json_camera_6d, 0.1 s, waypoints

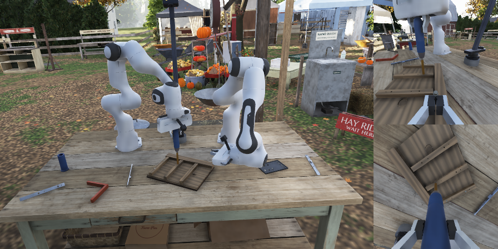R -61 52 1393, 5 93 37, -86 23 -46, 32. L 146 153 1387, -87 -9 48, 48 -35 80, 2. Camera 798, -5 -92 -38
{"right": {"position": [-0.061, 0.052, 1.393], "rotation": [0.510, 0.294, -0.808, -0.859, 0.234, -0.456], "gripper": 0.032}, "left": {"position": [0.146, 0.153, 1.387], "rotation": [-0.097, -0.932, -0.349, 0.483, -0.351, 0.802], "gripper": 0.002}}

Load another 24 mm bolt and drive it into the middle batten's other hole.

{"right": {"position": [-0.061, 0.050, 1.393], "rotation": [0.511, 0.294, -0.808, -0.858, 0.232, -0.458], "gripper": 0.000}, "left": {"position": [0.147, 0.154, 1.387], "rotation": [-0.096, -0.934, -0.343, 0.490, -0.345, 0.801], "gripper": 0.000}}
